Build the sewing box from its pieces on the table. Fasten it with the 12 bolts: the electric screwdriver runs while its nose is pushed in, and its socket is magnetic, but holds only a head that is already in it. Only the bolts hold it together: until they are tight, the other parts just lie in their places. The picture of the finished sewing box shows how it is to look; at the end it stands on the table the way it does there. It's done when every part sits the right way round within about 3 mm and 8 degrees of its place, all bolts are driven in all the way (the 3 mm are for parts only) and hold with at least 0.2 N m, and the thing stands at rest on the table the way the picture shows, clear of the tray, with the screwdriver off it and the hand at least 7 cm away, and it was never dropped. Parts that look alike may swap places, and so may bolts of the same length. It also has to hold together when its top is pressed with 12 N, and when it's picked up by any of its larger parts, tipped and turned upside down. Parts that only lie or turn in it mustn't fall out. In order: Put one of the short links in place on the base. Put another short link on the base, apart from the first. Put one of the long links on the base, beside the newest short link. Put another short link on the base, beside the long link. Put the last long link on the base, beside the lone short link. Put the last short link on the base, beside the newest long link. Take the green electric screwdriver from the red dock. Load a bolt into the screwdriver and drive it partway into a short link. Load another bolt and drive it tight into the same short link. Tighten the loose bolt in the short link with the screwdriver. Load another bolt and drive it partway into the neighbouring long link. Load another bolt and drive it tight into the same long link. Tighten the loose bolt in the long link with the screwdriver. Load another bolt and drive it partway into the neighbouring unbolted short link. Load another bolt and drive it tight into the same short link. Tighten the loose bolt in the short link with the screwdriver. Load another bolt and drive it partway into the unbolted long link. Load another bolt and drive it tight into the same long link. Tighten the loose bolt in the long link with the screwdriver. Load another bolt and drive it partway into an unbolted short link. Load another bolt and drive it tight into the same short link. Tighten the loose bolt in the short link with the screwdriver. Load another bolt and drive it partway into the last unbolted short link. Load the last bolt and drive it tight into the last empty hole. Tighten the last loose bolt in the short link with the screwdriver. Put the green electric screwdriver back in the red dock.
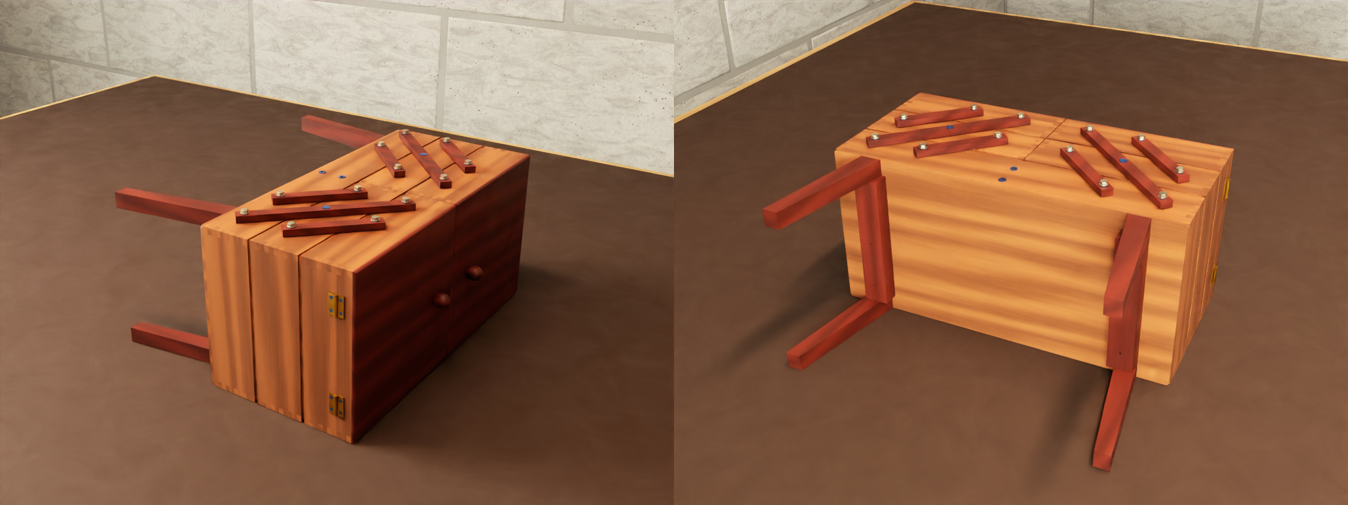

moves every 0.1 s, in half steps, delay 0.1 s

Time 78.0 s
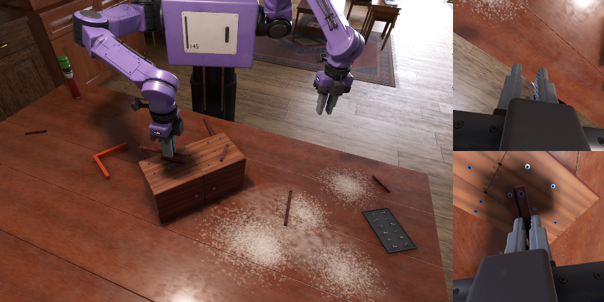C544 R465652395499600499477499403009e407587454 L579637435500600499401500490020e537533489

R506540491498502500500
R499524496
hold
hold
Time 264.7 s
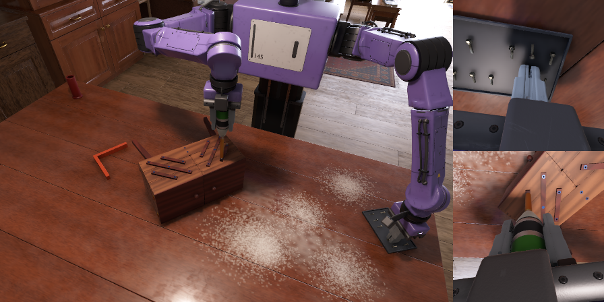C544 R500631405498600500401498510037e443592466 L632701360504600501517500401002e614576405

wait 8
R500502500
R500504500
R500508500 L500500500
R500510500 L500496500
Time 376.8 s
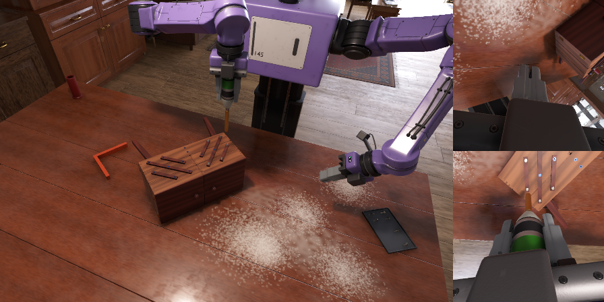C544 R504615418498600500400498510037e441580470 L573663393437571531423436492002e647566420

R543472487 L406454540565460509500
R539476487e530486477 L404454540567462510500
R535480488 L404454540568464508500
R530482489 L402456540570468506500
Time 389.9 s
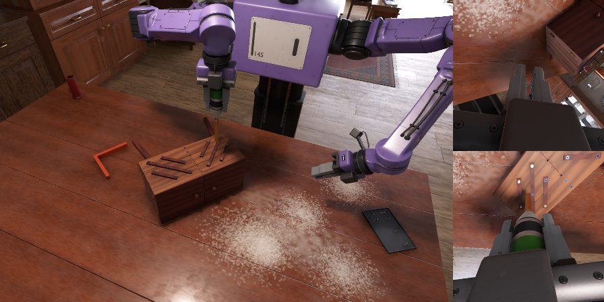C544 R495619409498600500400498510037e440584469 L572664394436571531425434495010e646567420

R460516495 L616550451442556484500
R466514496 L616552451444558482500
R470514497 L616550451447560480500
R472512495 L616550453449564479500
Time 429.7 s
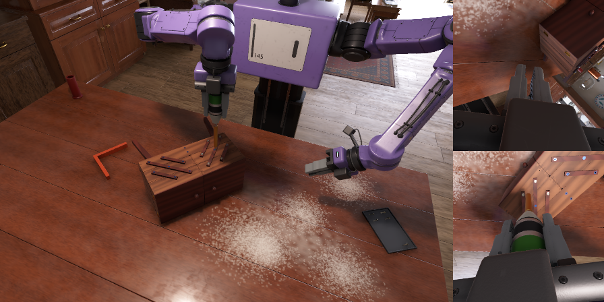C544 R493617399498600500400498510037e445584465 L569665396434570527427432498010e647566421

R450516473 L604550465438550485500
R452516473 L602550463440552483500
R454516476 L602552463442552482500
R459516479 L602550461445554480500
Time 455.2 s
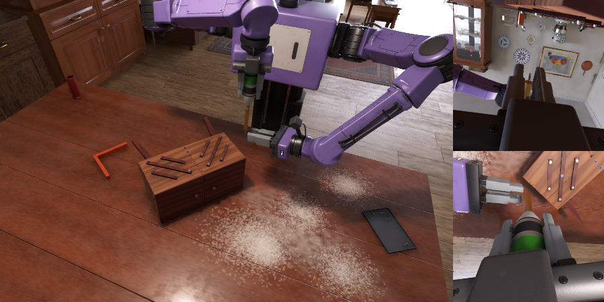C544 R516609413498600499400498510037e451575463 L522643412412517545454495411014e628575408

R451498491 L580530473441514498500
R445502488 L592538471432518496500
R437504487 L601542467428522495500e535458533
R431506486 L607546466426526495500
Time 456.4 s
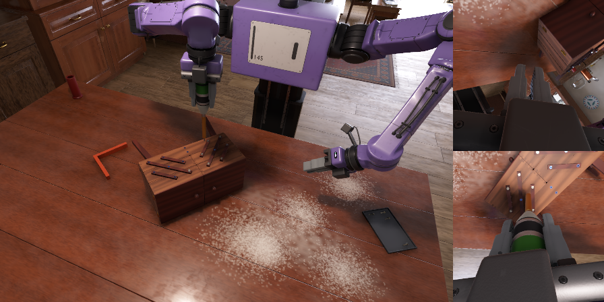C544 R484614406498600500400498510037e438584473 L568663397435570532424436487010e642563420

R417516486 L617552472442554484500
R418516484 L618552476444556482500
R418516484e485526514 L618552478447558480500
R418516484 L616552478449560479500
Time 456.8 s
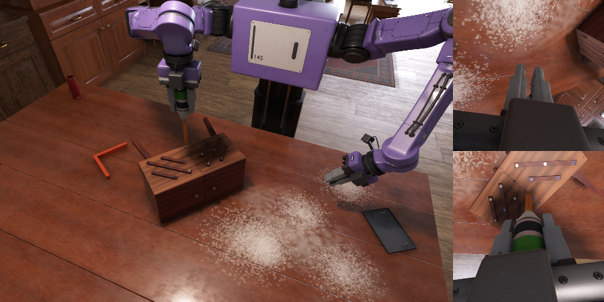C544 R472616403498600500400498510037e435586475 L584671393448582525421443523010e644562423

R421516486 L614552473453562478500
R425516487 L615552469455562476500
R433516486 L616552465460564475500
R437514487 L616552463462566473500
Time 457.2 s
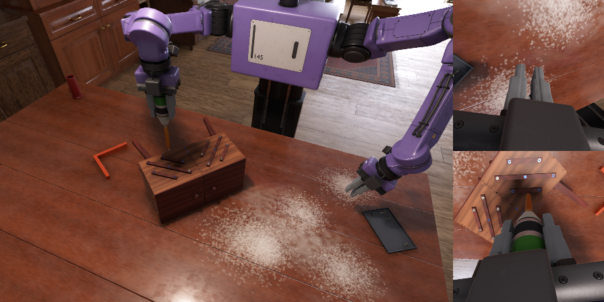C544 R458619400498600500400498509037e433591477 L605680389467593515432466565010e646562424

R445514488 L610550462466564472500
R451512489e500518500 L605548466471560470500
R461512491 L593542470474554473500
R468512494 L579538475480546476500
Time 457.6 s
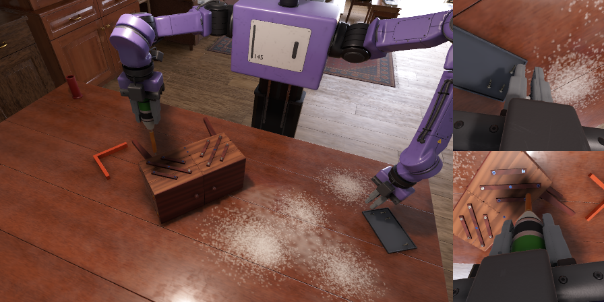C544 R449622398498600500400498510037e433593477 L623689383485599506456488589010e645564422

R476510496 L560532480485536481500
R482508497 L543528485490526486500
R486506498 L526520492493516491500
L513510496
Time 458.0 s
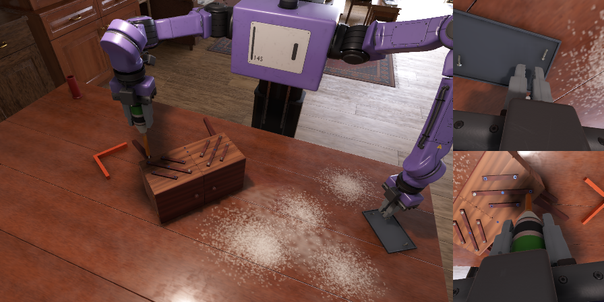C544 R445624397498600500400498510037e433595477 L633694380495600500473498596010e644566420

hold
hold
hold
hold
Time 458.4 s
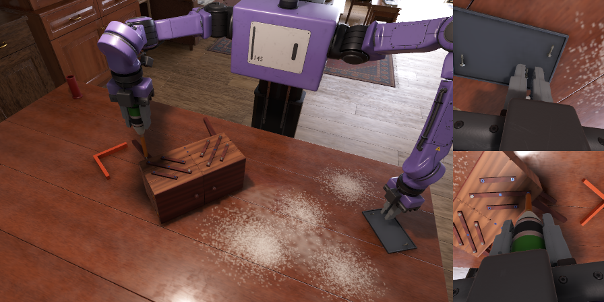C544 R444624397498600500400498510037e433595477 L634695380497600499476500597010e643566420

hold
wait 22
R502498502
R501502504 L500504500500496500500
R503506509 L500508500500492500500
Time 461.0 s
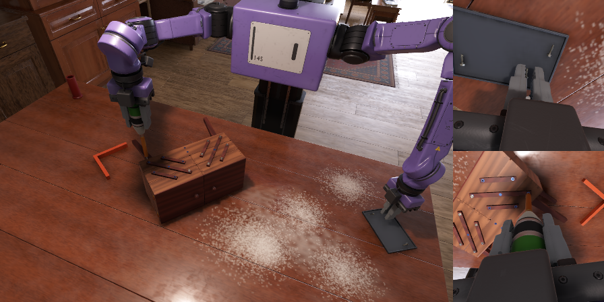C544 R444624397498600500400498510037e433595477 L634695380497600499475500597010e643566420

R503512509 L500514500500488500500
R501514506 L502518500500490500500
R501514504 L502522500500492500500
R500512502 L500522500
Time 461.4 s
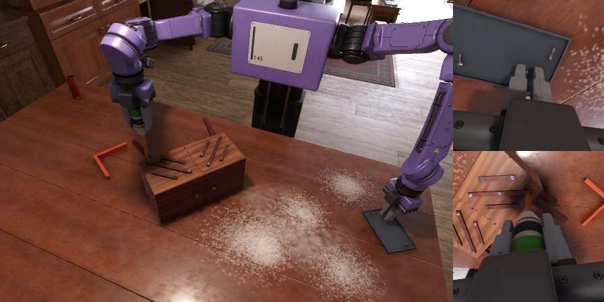C544 R444627398498600500400498510037e432596478 L634697380497600499470500595010e642568418

R500508502 L500520500
R500506502 L500516500
L502512500
L500508500
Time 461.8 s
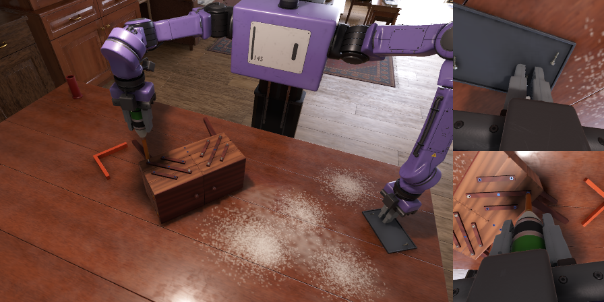C544 R444628398498600500400498510037e432597479 L634700380497600499469500595010e642570417

R502500500
R502502500
hold
R500502502
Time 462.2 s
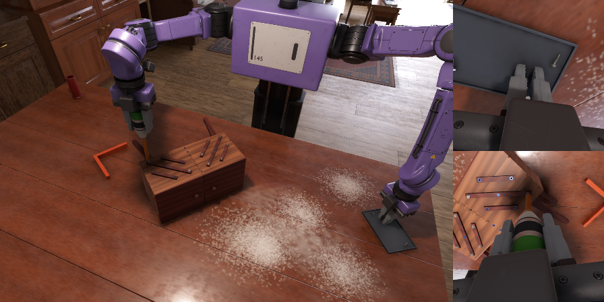C544 R445629398498600500400498510037e432597479 L634701380497600499469500595010e642571417

hold
R500500502
hold
hold
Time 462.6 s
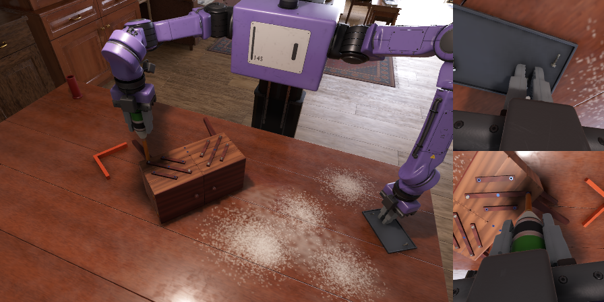C544 R444630398498600500400498510037e432597479 L634701380497600499469500595010e642571417

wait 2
L500500500500500500497
R500500500
R500502498
R500504498
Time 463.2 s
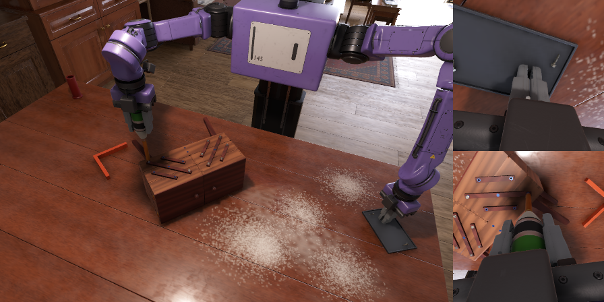C544 R444630398498600500400498510037e432597479 L634701380497600499469500595005e642571417

R500504498
R500504498
R500504498
hold
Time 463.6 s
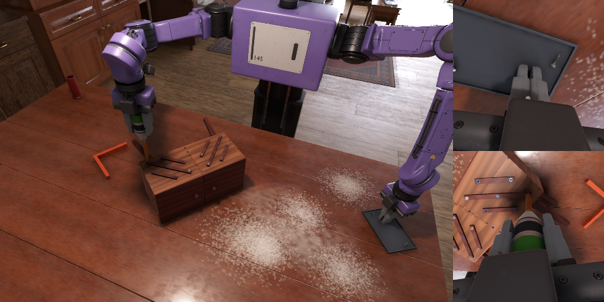C544 R444631398498600500400498510037e432598479 L634701380497600499469500595005e642571417

R504500501
L502500502
R504500503 L504500503
R501500504 L506500503
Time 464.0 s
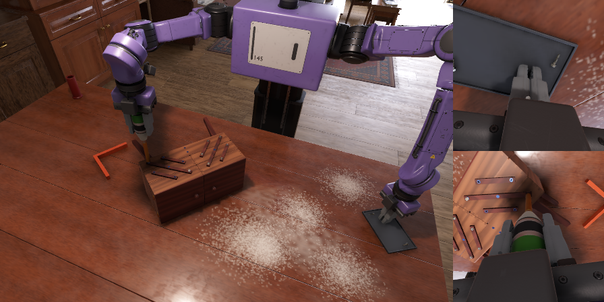C544 R445631398497600500401497510037e432598479 L634701380497600499469500595005e642571417

R499500506
R497500504
R496500501 L502500500500500500495
R496498499
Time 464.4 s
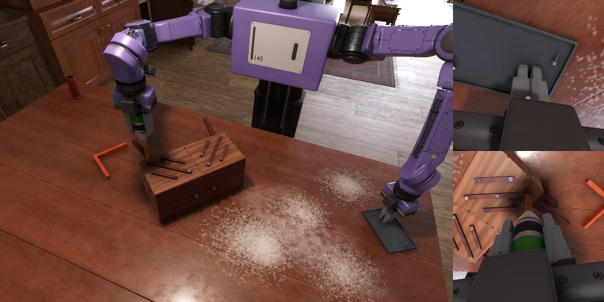C544 R444631398498600500400498510037e431598479 L635701380497600499469500595005e642571417

R498498498e505506495
hold
R500498498
R502500498
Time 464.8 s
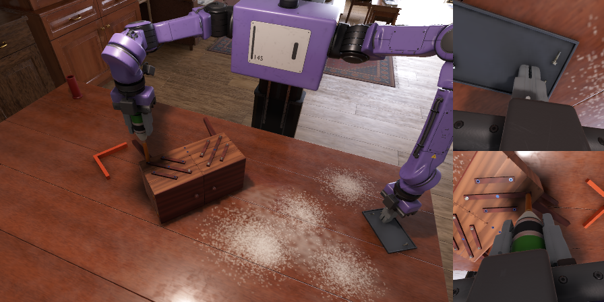C544 R444631398498600500400498510037e432599479 L635701380497600499469500595002e642571417

R502500500
hold
hold
hold
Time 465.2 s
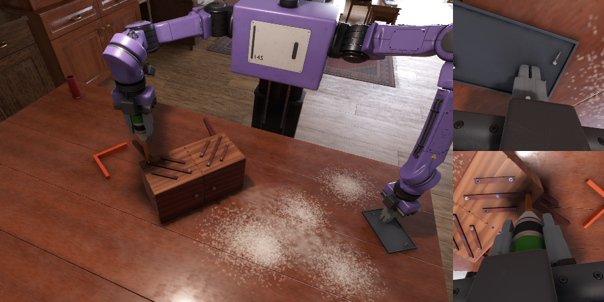C544 R444631398498600500400498510037e432599479 L635701380497600499469500595002e642571417

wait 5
R500504500
R500506500
R500508502 L500498500
R500510500 L500494500
R498510500 L500490500
L498486500
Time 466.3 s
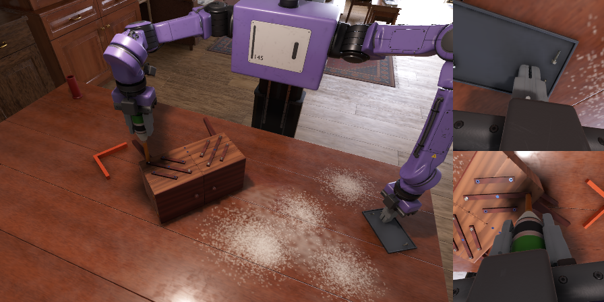C544 R445632398497600500400497510037e432599479 L635700380497600499469500595002e642570417

L500484500
R500508500 L500482500
L500480498
L500480498
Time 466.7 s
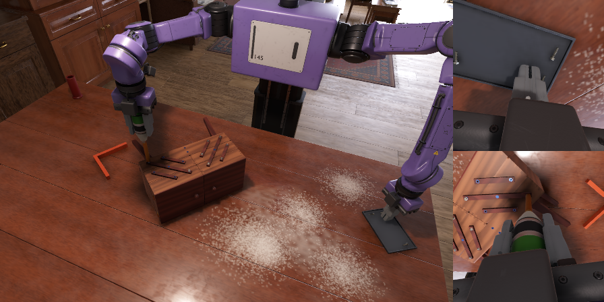C544 R444632398497600500400497509037e432599479 L635698380497600499469500595002e643568418

L498480498
L498482500
L498484500
L498486500
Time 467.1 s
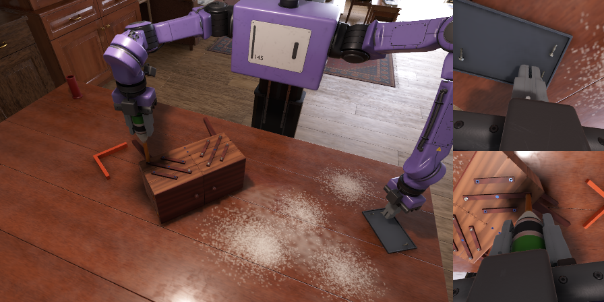C544 R445632398497600500400497509037e432599479 L635695380497600499469500595002e643566419

L500490500
hold
L500496498
hold
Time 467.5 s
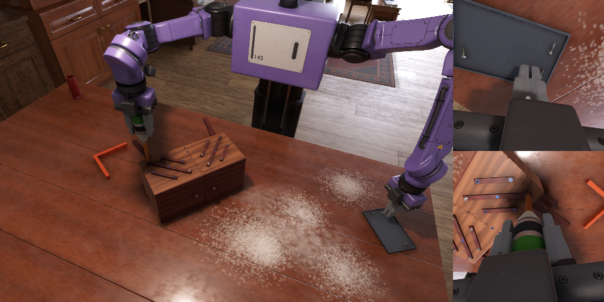C544 R445632398497600500400497509037e432599479 L635693380497600499469500595002e643565420

hold
L498500500
hold
hold
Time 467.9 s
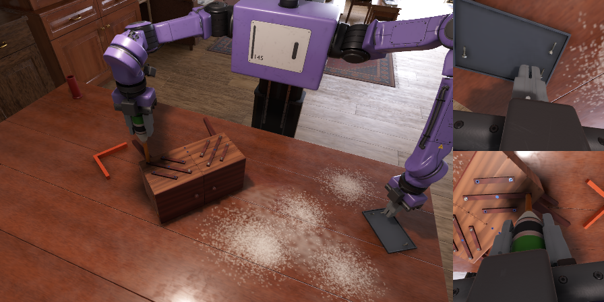C544 R445632398497600500400497509037e432599479 L635693380497600499469500595002e643565420

hold
hold
hold
hold
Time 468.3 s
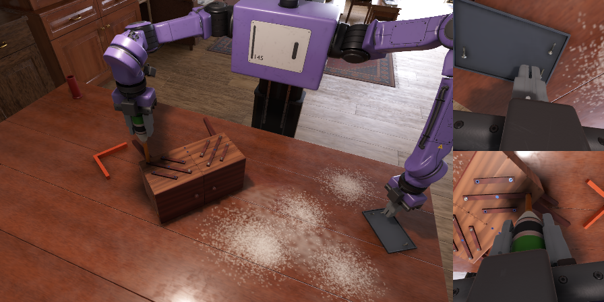C544 R445632398497600500400497509037e432599479 L635693380497600499469500595002e643565420

hold
L496496501502496502500
R500508500 L483486505503490507500
L466474510508480512500
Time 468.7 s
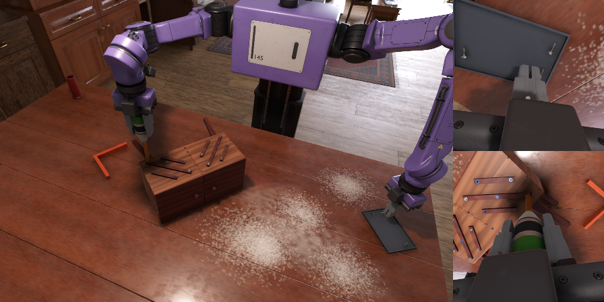C544 R445632398497600500400497509037e432599479 L634693380496600499467499594002e643565421

L446464517513466517500
R500508500 L427458522519456522500
L410454527524446526500
R498510500 L399452531530440528500
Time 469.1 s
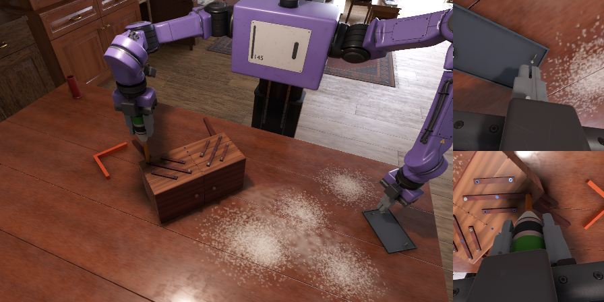C544 R445632398497600500400497509037e432599479 L626687383487599504452490587002e644562422

L393452532534438528500
L393452534538438527500
L391452534540438527500
L391450534543440524500
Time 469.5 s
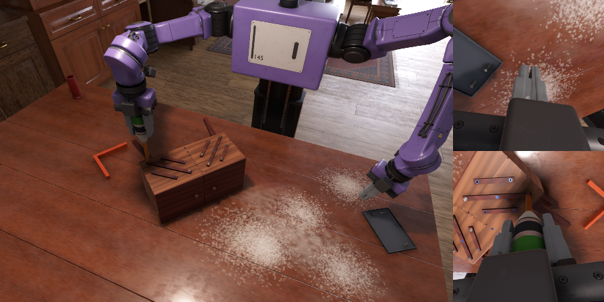C544 R444633398498600500400498509037e432600479 L606679389467593515427465559002e644560424

L392450528547440522500
R500508500 L390450523549442521500
L389452521553444520500e496514487
L389452521553446520500
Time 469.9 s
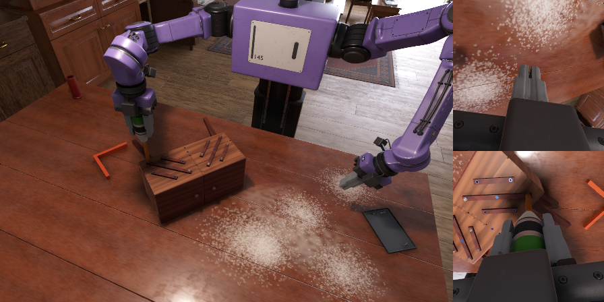C544 R444633398497600500400497509037e432600479 L591671392452585523419447527002e643559424

L388452523556448518500
L390452527558450516500
L391452532562454515500
L394452536565456513500
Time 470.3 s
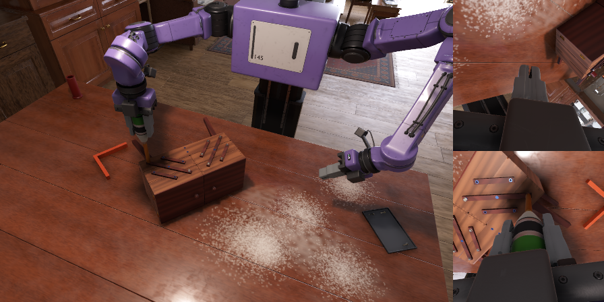C544 R445633398497600500400497509037e432600479 L573663395437571531423438486002e642561421

L398452539567458512500
L399452541567462510500
L401454544570464508500
L399454541572468508500
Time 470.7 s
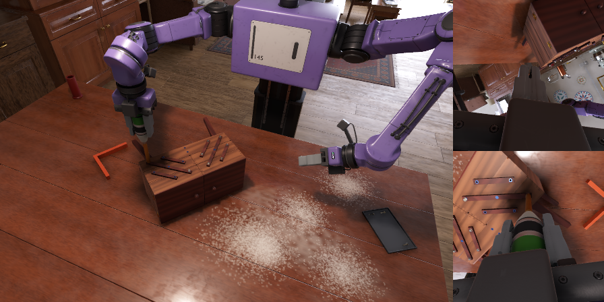C544 R445633398497600500400497509037e432600479 L554654402424552539436447445002e638564418

L400454537574470509500
L401454533574474507500
L406456528570478506500
L414462526564482505500
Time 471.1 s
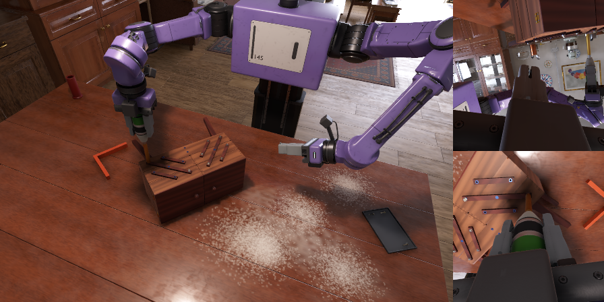C544 R444633398497600500400497509037e432600479 L539647406416532543448472419002e634569413

L427472522556488504500
L440480516546490504500
L456490510534494502500
L470498507524496502500
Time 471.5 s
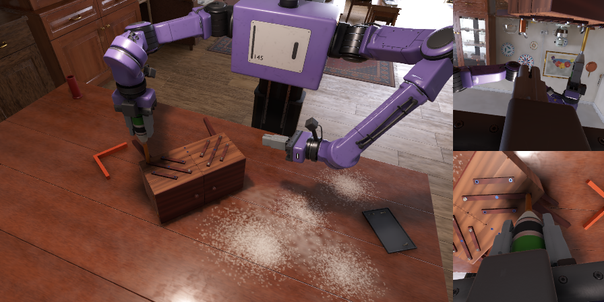C544 R444633398497600500400497509037e432600479 L528643409413518545453494412002e630574409

L483502505514498500500
hold
hold
hold
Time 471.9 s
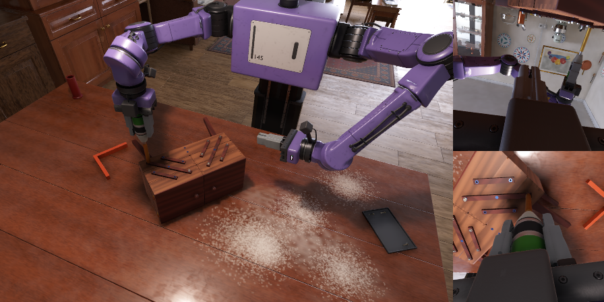C544 R444633398497600500400497509037e432600479 L526643410412515546454500411002e629576408

hold
hold
L500500498
hold
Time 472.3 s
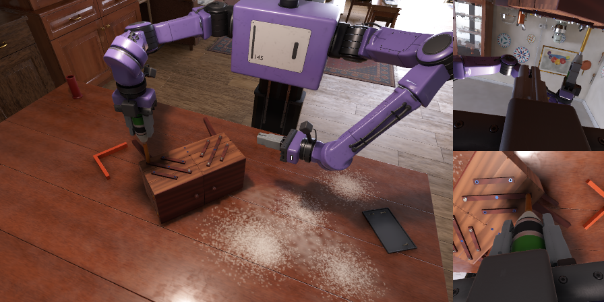C544 R444633398497600500400497509037e432600479 L526643410412515546454500411002e629576408

hold
R500496500
R500484500
R500468498
